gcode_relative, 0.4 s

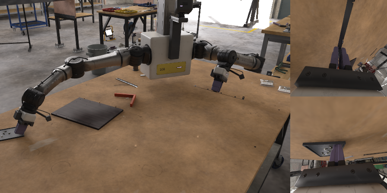R 353 -921 23, 15 -49 -86, 96 29 0, 0. L 522 20 166, 26 -44 -86, 43 -75 51, 7. Base. Camera 1528 -789 705, -83 35 -43, 38 93 2

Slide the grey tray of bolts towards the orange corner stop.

T1 G91 G1 X9.2 Y47.7 Z-1.5 A6.7 B2.1 C2.5 S0.1
T2 G91 G1 X-0.5 Y0.5 Z-0.1 A0.0 B0.0 C0.0 S0.0
